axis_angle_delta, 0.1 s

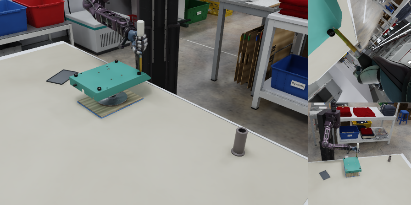R 531 -261 258, 92 -40 -6, 38 91 -17, 0, tips 29 54 86, 17 32 56, 4 31 57, -8 27 53, -19 26 51. Base. Camera 1664 -489 705, -83 22 -51, 25 97 1

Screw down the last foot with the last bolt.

position: 0.4 0.8 0.1; rotation: -0.05 0.02 1.00 9.0; thumb: 0.0 0.2 -0.1; index: 0.0 0.7 -0.8; middle: 0.0 1.0 -0.7; ring: -0.1 1.0 -0.8; little: 0.0 0.9 -1.1
base: 0.0 0.0 0.0
